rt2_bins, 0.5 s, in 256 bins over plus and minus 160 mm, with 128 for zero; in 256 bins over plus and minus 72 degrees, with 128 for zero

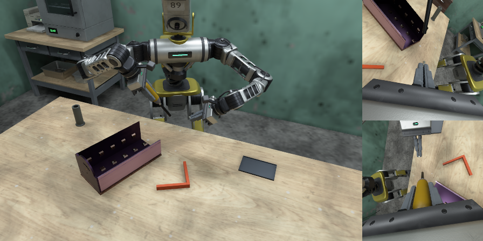R 456 -152 318, -18 49 -85, 96 -11 -27, 31. L 440 17 181, -40 -68 -61, -92 27 30, 2. Base. Camera 1357 -155 824, -81 11 -58, 13 99 1

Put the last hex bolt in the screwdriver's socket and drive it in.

0 123 145 131 132 129 128 255 114 99 132 125 136 132 255 128 128 128
